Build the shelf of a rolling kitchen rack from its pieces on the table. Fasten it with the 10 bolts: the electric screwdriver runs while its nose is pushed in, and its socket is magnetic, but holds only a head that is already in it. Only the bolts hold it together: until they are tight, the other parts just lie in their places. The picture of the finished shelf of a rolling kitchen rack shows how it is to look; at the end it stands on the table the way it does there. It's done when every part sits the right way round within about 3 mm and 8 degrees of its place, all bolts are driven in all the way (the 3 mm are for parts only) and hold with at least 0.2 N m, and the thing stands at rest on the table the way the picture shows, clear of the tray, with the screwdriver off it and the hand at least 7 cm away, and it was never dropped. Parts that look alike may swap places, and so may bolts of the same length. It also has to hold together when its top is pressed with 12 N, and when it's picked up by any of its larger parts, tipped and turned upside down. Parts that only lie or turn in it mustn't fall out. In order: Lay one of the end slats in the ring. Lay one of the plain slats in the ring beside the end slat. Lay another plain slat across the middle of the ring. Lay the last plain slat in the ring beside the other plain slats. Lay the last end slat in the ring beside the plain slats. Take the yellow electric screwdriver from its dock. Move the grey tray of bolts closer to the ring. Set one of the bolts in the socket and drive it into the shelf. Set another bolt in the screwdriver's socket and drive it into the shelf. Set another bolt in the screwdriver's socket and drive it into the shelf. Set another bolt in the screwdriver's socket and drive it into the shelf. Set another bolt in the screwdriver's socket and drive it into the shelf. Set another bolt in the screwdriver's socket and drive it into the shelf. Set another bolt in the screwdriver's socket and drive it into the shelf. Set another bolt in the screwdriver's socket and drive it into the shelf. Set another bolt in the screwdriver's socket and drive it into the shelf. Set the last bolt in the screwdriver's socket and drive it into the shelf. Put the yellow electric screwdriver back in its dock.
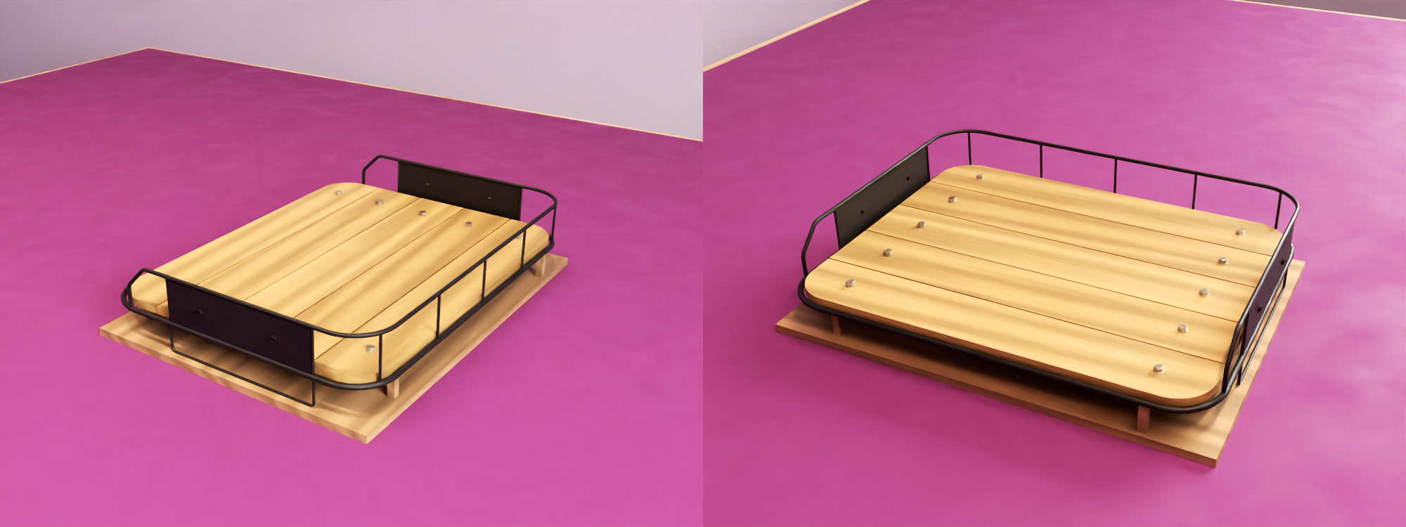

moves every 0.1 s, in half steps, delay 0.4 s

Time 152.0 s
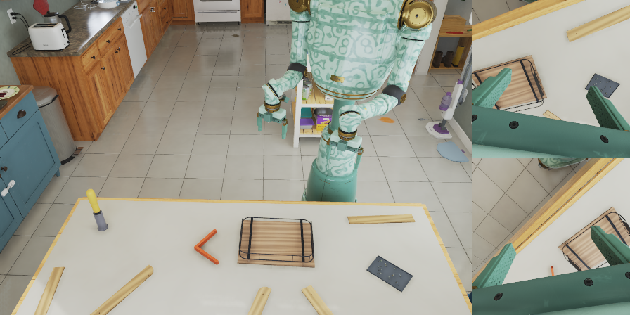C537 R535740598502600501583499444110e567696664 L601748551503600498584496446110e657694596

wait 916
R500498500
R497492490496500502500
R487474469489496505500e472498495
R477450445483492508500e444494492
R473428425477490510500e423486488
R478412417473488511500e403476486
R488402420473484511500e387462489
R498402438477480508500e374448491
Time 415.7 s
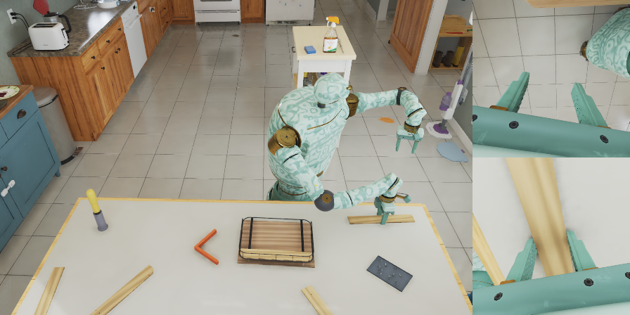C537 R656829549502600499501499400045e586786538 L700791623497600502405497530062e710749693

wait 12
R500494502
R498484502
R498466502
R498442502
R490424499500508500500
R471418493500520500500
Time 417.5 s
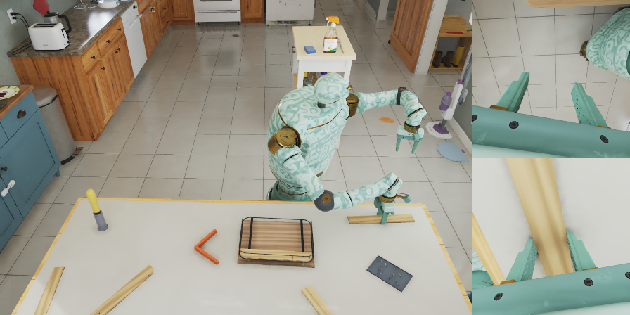C537 R656828549502600499501499400044e586786538 L700791623497600502405497530062e710749693

R449426487500536502500
R430452479500552502500
R418476474500564502500e426468452
R411492469500568502500
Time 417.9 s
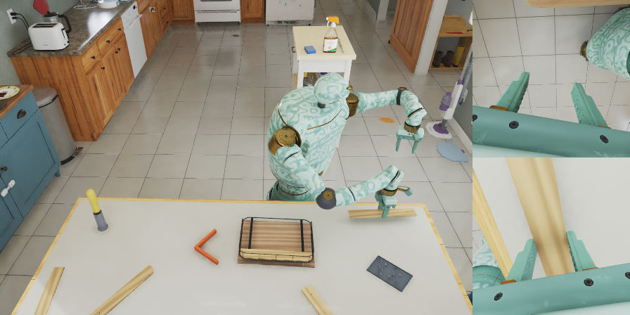C537 R655817549502600499499499400044e587778534 L700791623497600502405497530062e710749693

R409498469498568500500
R406498471498568500500
R404498470498570502500
R405500468498570500500
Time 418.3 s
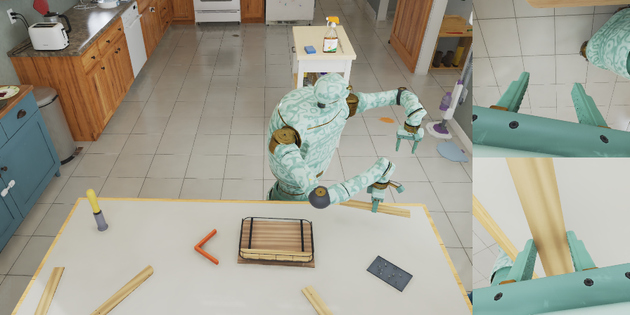C537 R640806545502600497463498407044e575767523 L700791623497600502405497530062e710749693

R405500466500568500500
R409500467500568500500
R412500471498568498500
R410496471498570498500
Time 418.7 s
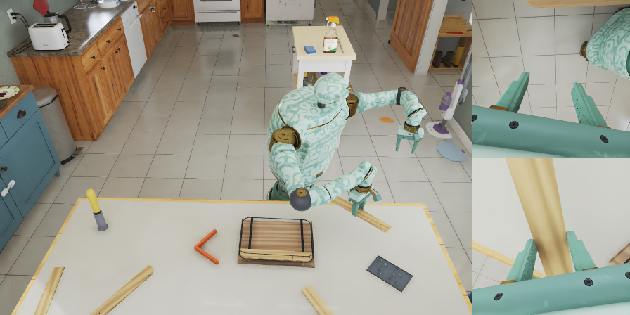C537 R620805539500600494421497438044e555762516 L700791623497600502405497530062e710749694

R408494471498570498500
R410498471498568498500
R412500471498568498500
R410500471498570498500
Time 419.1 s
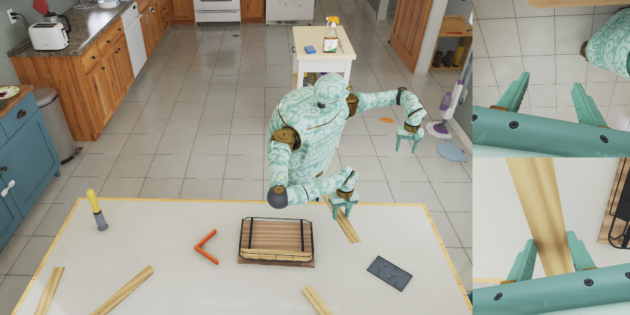C537 R600806534499600494401499486044e532757516 L700791623497600502405497530062e710749693

R409502469498568498500
R411502469498566498500
R413502467498566496500
R413502467496568496500
